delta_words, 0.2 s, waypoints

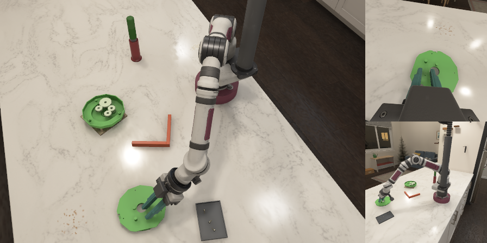R -108 902 358, -58 79 -21, -39 -3 92, 20. Camera 943, -1 80 61, 100 1 0

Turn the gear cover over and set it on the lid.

R down 8 tipaway 0
